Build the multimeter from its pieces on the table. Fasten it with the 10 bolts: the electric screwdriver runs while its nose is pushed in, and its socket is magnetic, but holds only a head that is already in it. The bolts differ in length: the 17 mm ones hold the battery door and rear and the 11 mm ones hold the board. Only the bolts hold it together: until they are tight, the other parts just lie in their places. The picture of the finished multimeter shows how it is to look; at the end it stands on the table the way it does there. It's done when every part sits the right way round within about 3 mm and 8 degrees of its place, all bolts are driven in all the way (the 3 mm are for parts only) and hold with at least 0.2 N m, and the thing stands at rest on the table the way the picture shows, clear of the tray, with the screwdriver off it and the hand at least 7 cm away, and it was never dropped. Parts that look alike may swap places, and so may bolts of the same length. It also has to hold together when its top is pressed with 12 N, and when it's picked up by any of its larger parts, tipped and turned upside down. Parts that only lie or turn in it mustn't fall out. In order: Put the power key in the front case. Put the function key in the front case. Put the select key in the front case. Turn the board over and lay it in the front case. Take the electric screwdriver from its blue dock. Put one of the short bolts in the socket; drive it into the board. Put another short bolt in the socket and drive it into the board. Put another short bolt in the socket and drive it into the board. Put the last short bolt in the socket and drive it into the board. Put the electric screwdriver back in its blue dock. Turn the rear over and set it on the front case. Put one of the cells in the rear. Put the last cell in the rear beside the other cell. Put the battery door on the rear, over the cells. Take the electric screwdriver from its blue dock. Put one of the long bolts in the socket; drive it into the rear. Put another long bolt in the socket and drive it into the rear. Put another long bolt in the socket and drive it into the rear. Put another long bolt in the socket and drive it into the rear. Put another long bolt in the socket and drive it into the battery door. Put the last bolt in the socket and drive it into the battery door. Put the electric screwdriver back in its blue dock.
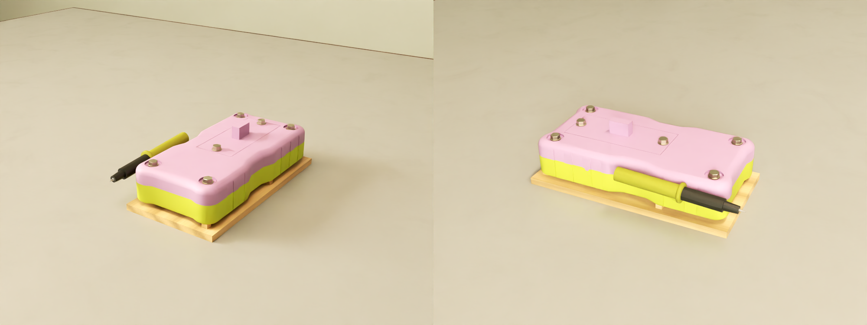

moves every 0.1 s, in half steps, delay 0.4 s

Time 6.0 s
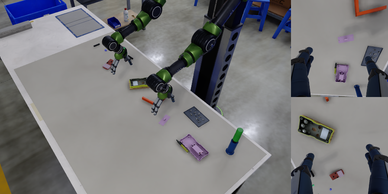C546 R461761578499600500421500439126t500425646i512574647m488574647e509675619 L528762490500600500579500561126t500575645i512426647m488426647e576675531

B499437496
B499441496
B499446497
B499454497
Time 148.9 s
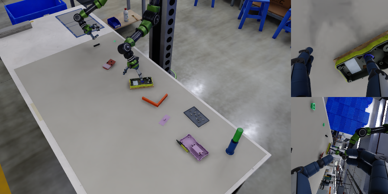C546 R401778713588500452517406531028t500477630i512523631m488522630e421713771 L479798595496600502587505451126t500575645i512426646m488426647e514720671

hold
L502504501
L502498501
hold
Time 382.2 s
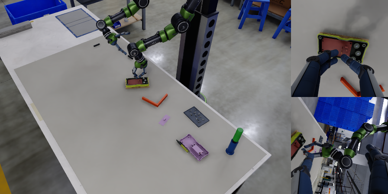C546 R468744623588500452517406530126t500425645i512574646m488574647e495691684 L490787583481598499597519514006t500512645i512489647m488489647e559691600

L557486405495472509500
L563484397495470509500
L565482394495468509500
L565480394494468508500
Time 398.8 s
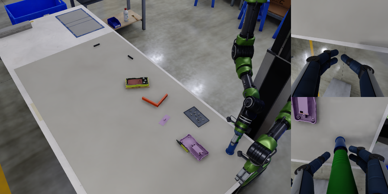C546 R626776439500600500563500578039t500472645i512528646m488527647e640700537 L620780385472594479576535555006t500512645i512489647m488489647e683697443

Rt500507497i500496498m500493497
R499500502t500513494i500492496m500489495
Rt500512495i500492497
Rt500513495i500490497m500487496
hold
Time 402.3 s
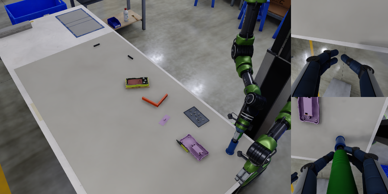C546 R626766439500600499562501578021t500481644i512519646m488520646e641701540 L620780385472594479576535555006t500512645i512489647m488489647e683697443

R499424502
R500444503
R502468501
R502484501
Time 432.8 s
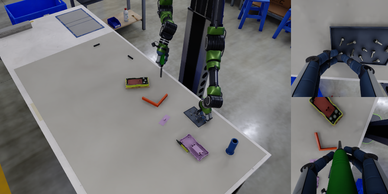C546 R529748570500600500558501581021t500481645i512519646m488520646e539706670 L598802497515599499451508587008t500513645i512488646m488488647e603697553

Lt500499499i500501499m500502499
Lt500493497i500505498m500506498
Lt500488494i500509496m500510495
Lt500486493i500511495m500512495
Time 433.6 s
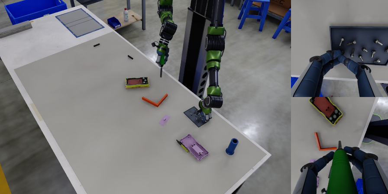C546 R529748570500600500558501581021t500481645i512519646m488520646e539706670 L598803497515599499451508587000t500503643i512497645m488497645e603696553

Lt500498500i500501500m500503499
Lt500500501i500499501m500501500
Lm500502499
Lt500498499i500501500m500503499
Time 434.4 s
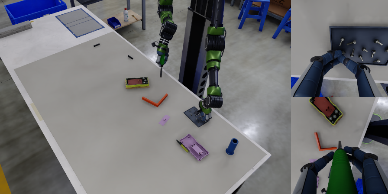C546 R529748570500600500558501581021t500481645i512519646m488520646e539706670 L598803497515599499451508587000t500504644i512498645m488496646e603696553

L501492506t500493497i500503499m500508497
L501490506
L502488504i500503498m500508496
L502490501t500495498i500502499m500507497
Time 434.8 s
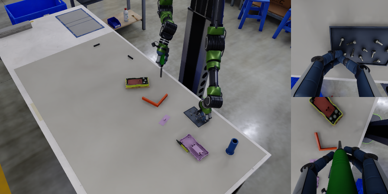C546 R529748570500600500558501581021t500481645i512519646m488520646e539706670 L598803497515599499451508587000t500502644i512500644m488497646e603696553

L500490500i500502499
Lt500493497i500503499m500508497
Lt500494497m500507497
Li500502500
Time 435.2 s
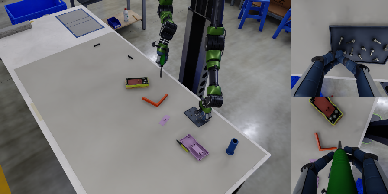C546 R529748570500600499558501581021t500481645i512519646m488520646e539706670 L598801497515599499451508587000t500502644i512501644m488497646e603697555

Lt500496498i500501500m500506497
hold
Lm500505497
Lt500495498i500502499m500506497
Lt500494497i500503499m500507497
Lt500493496i500503498m500508496
Lt500494497m500507497
Lt500496498i500501499m500506497
Lt500502500i500495501m500501499
L500498503t500509501i500489502m500494500
Lt500512502i500487502m500492500
hold
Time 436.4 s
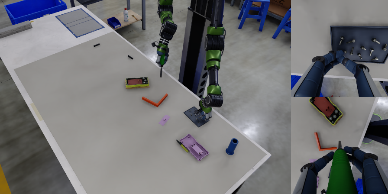C546 R529748570500600500558501581021t500481645i512519646m488520646e539706670 L598801497515599499451508587000t500501643i512502644m488496646e603698555

Li500494501
hold
hold
hold
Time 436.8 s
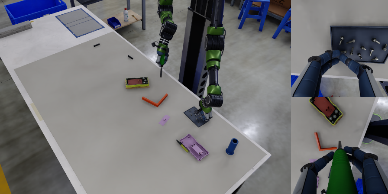C546 R529748570500600500558501581021t500481645i512519646m488520646e539706670 L598801497515599499451508587005t500512645i512490646m488490646e603698555

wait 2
L500496503
L500494503
L503490502
L506480505
L513468510
L517456514
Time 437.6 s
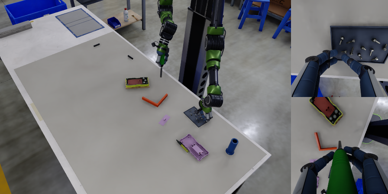C546 R529748570500600500558501581021t500481645i512519646m488520646e539706670 L598801497515599499451508587009t500514645i512488646m488488646e603698555

L517450514
L516452512
L513462510
L509474505
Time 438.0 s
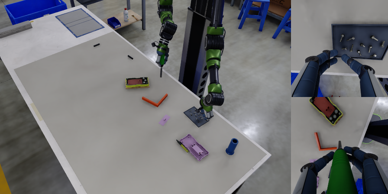C546 R529748570500600500558501581021t500481645i512519646m488520646e539706670 L600796498514599499451508587009t500514645i512488646m488488646e604700560

hold
hold
hold
hold
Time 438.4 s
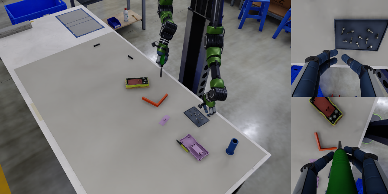C546 R529748570500600500558501581021t500481645i512519646m488520646e539706670 L602789499514599499451508587009t500514645i512488646m488488646e605702566

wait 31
Ri500492497
hold
hold
hold
hold
hold
hold
hold
hold
hold
hold
hold
hold
hold
hold
hold
hold
hold
hold
hold
hold
hold
hold
hold
L496506502500510503500
L492516501502524507500
L486530499504544511500
L480540497506558515500
L478546496506564518500
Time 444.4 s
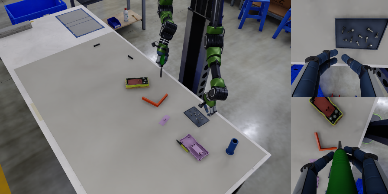C546 R529748570500600500558501581021t500481645i512519646m488520646e539706670 L602789499515599499451508587009t500514645i512488646m488488646e605702565

L480546497505558517500
L486536499504540511500
L492526501501522506500
hold
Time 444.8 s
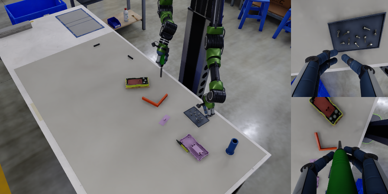C546 R529748570500600499558501581021t500481645i512519646m488520646e539706670 L600795499507600499475503597009t500514645i512488646m488488646e604699557

hold
hold
L500498503
hold
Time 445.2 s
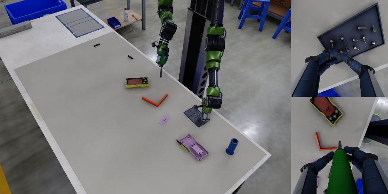C546 R529748570500600500558501581021t500481645i512519646m488520646e539706670 L597801498501600500498500600009t500514645i512488646m488488646e602695550

hold
hold
hold
hold
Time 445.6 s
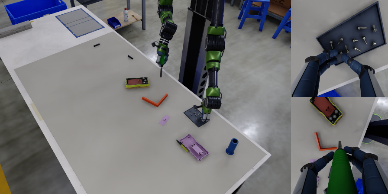C546 R529748570500600499558501581021t500481645i512519646m488520646e539706670 L597802498501600500498500600009t500514645i512488646m488488646e602694549

L500498503
L500500503
hold
L500502500
L499502502
L500502503
L500502503
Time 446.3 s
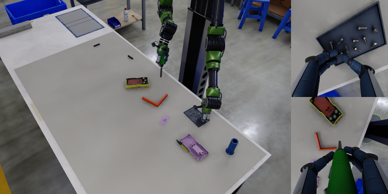C546 R529748570500600500558501581021t500481645i512519646m488520646e539706670 L597802498501600500498500600009t500514645i512488646m488488646e602694549

L503502502
L500496503t500499500
hold
hold
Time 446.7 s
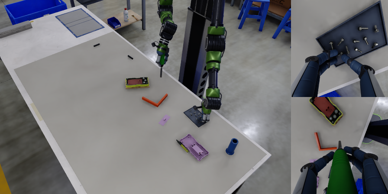C546 R529748570500600499558501581021t500481645i512519646m488520646e539706670 L597803498501600500498500600009t500513645i512488646m488488646e602693547

L500498503
Lt500501500
hold
hold
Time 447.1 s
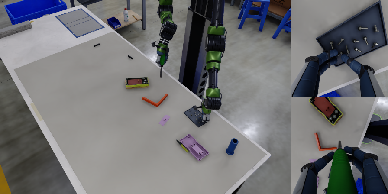C546 R529748570500600500558501581021t500481645i512519646m488520646e539706670 L597803498501600500498500600008t500513645i512488646m488488646e602693548

hold
L503498502
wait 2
L502498504t500496500i500504500m500504500
hold
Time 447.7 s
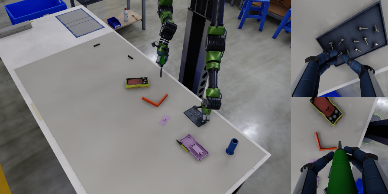C546 R529748570500600500558501581021t500481645i512519646m488520646e539706670 L597803498501600500498500600009t500513645i512488646m488488646e602693548

Lt500496500i500505500m500504500
Lt500496500i500505500m500505500
Lt500496500i500505500
Lt500498499i500501499m500501499
L500500503t500492496i500506497m500506497
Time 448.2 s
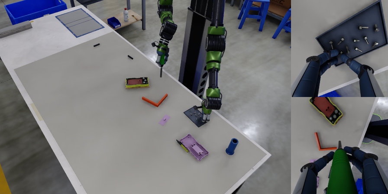C546 R529748570500600499558501581021t500481645i512519646m488520646e539706670 L597803498501600500498500600003t500510645i512491646m488491646e602693548

Lt500487493i500510495m500510495
L500498503t500486493i500511495m500511495
Lm500510496
Lt500490495
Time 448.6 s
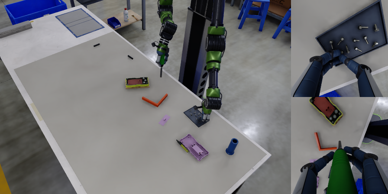C546 R529748570500600500558501581021t500481645i512519646m488520646e539706670 L597803498501600500498500600000t500506645i512495646m488495646e602693548

hold
hold
hold
hold
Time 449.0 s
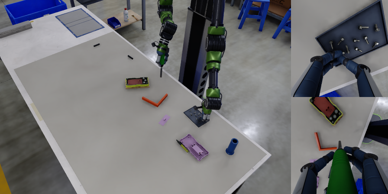C546 R529748570500600500558501581021t500481645i512519646m488520646e539706670 L597803498501600500498500600000t500502642i512499644m488497645e602693548

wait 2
Lt500488494i500509496m500511495
L500494503t500480487i500516491m500518490
L499492502t500478485i500518490m500520489
Ri500492498 L500490503t500478485m500520489
L500490503
L502490504i500518489
L502490501
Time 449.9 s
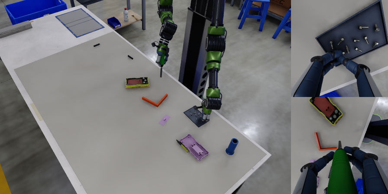C546 R529748570500600500558501581021t500481645i512519646m488520646e539706670 L597803498501600500498500600000t500501642i512499644m488499645e602694548

Ri500492497 L500492503
L500492503
hold
hold
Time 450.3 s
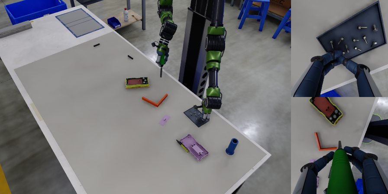C546 R529748570500600500558501581021t500481645i512519646m488520646e539706670 L597801498501600500498500600000t500501642i512499644m488500644e603695550

hold
hold
hold
hold
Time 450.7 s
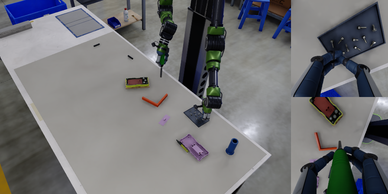C546 R529748570500600500558501581021t500481645i512519646m488520646e539706670 L597801498501600500498500600000t500501642i512499644m488500644e603695551

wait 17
Rt500519492i500487495m500483494 L500494503
Rt500528486i500480492m500476490 L500486503
Ri500480491m500476489 L499478504
Rt500528485i500479491m500475489 L499472504
L499472504
hold
L500490503
hold
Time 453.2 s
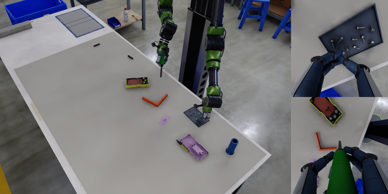C546 R529748570500600500558501581020t500482644i512518645m488519646e539706670 L597798498501600500498500600000t500501642i512499644m488500644e603697554

hold
hold
hold
hold
hold
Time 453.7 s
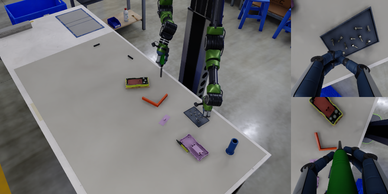C546 R529748570500600499558501581020t500482644i512518645m488519646e539706670 L597796498501600500498500600000t500501642i512499644m488500644e603698555

hold
L500492500497500500500
L498482499494500501500
Rt500528486 L498464496480500502500
L498444493465500503500
L499432489449498503500
L503428487441498504500
L503438487446498504500
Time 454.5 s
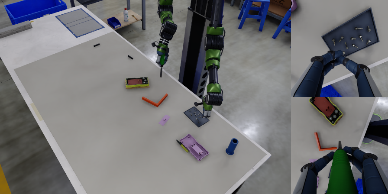C546 R529748570500600500558501581020t500482644i512518645m488519646e539706670 L597793497500600496498504600000t500501642i512499644m488500644e603699559

L503454490458500502500
L501474493473500502500
hold
L500496500
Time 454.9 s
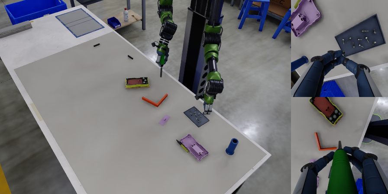C546 R529748570500600499558501581020t500482644i512518645m488519646e539706670 L597782494498594466497534594000t500501642i512499644m488500644e605706581

hold
hold
hold
hold
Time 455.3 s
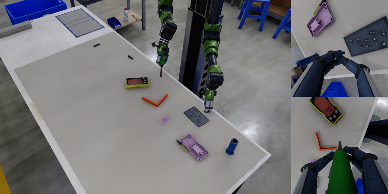C546 R529748570500600500558501581020t500482644i512518645m488519646e539706670 L597779492497589455496545589000t500501642i512499644m488500644e605707586

B499493500
B498480500
B497468500
B497467500
B498478500
hold
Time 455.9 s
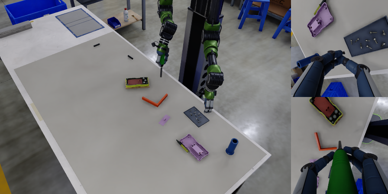C546 R529748571499600500558500581020t500482644i512518645m488519646e537706673 L596779493497590456496544590000t500501642i512499644m488500644e604707589

Lt500478485
hold
hold
hold
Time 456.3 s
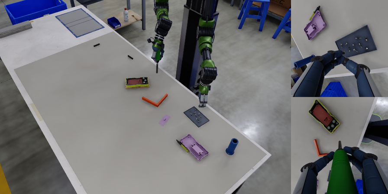C546 R521747583500600499558501581020t500482644i512518645m488519646e532706681 L589777506498589454497546589000t500501642i512499644m488500644e598707598

hold
hold
hold
hold
